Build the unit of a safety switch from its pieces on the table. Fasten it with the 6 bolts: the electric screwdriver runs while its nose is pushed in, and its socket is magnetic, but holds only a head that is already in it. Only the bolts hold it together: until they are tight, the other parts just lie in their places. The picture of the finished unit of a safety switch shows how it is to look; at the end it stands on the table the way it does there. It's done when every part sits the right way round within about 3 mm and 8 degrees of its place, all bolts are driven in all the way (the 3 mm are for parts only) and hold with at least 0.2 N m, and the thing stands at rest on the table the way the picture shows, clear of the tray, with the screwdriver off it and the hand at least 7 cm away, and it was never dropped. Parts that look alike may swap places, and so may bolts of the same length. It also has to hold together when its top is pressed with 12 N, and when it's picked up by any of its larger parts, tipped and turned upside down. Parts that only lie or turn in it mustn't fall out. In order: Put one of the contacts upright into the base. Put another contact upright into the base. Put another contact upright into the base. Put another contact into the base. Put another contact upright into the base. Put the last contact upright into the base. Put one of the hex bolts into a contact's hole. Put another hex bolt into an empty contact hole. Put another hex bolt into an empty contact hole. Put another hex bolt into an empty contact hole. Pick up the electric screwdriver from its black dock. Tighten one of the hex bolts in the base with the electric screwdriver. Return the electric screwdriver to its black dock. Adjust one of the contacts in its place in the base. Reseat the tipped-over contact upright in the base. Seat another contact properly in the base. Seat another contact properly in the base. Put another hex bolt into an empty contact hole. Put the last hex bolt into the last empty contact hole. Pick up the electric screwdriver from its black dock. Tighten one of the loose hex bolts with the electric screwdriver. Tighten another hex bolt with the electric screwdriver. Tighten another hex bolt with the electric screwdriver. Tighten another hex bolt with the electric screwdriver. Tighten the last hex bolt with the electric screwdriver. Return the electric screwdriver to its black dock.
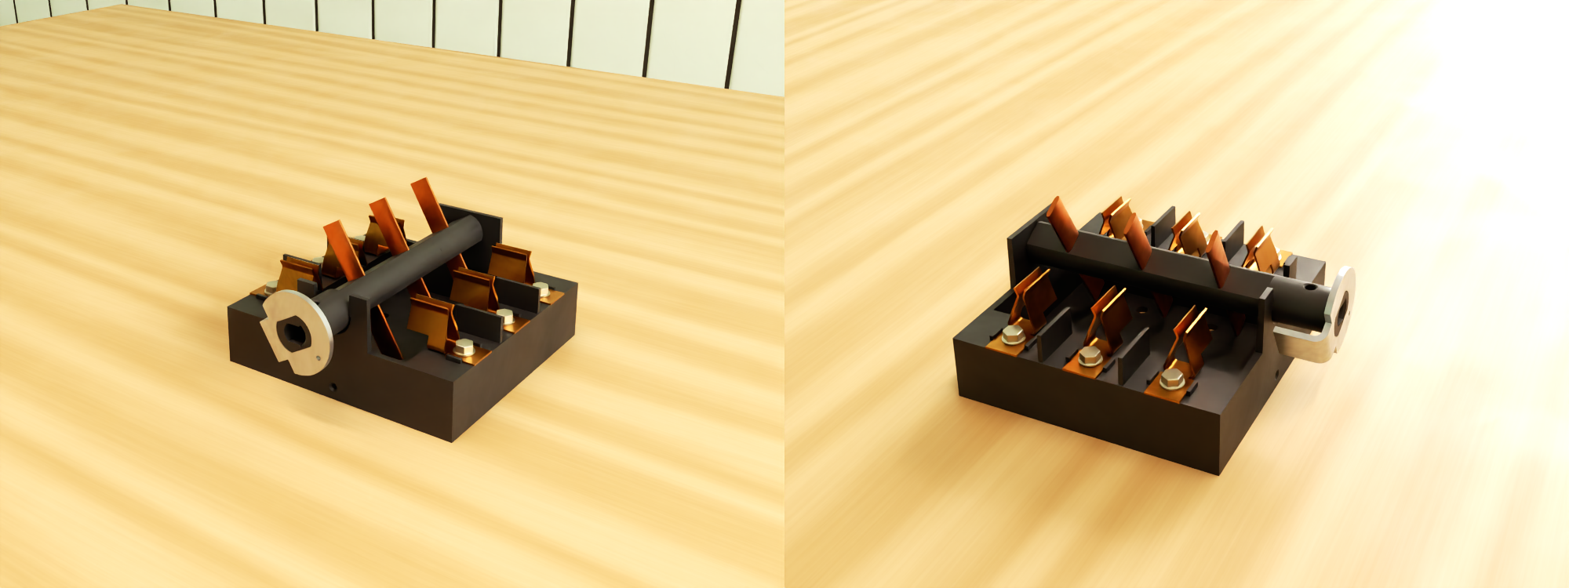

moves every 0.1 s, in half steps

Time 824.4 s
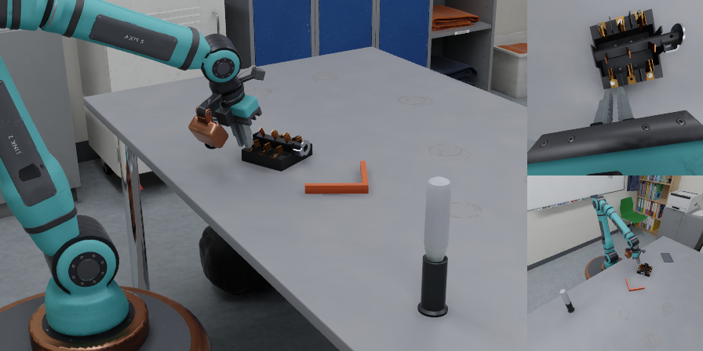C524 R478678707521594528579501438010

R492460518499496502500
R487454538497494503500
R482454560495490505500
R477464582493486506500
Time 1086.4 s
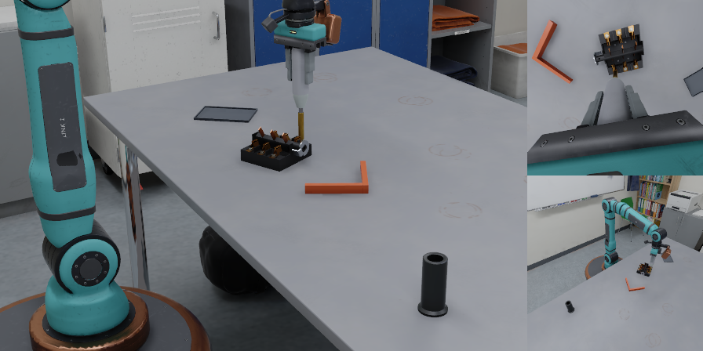C524 R509646719499600500422500563037

R498500499
R498502499
R498506499
R500508500
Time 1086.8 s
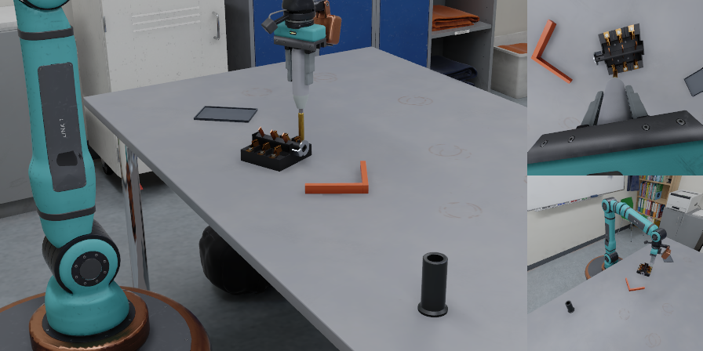C524 R509647719500600500422500563037

hold
hold
R498502500500500500500
R498500499
R498498499
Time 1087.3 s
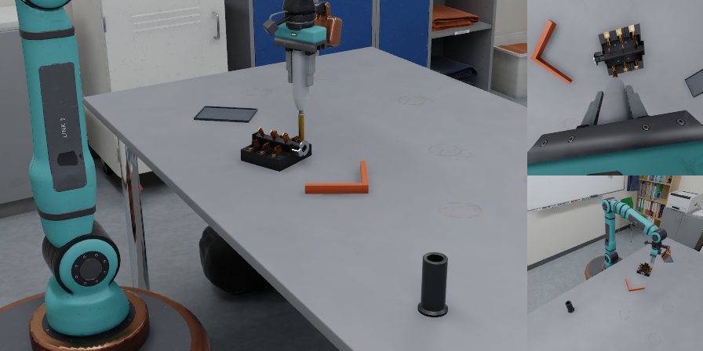C524 R510647719499600500422499563037

R498496499
hold
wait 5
R498500500
R498502500
